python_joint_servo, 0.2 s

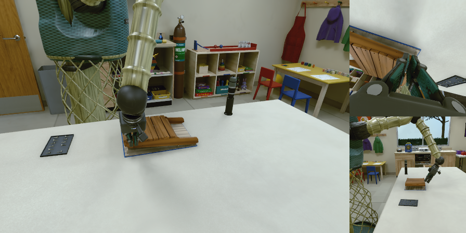R joints 110 31 -38 93 42 -57 -20, 440 -663 90, -21 45 -87, -89 -45 -1, 6. Torso joints 785. Base. Camera 691 -1299 517, -13 88 -45, 99 16 2
arm.servo_j([1.925, 0.534, -0.663, 1.625, 0.729, -0.998, -0.356])
arm.gripper.move(0.006)
torso.move(0.785)
base.move(0.000, 0.000, 0.000)

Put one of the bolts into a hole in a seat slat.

arm.servo_j([1.922, 0.534, -0.661, 1.621, 0.729, -0.999, -0.354])
arm.gripper.move(0.000)
